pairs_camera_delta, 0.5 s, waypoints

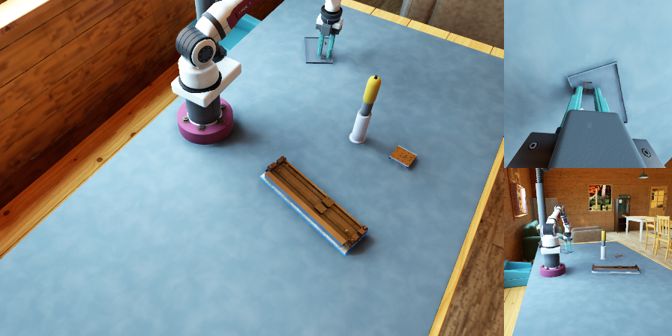R 258 -410 1480, 0 60 80, -91 -33 25, 22. Camera 946, 0 -61 -80

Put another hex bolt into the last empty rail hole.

position x=+0 y=+2 z=+3 rotation rx=+0.0 ry=+0.0 rz=-0.1 grip=-22
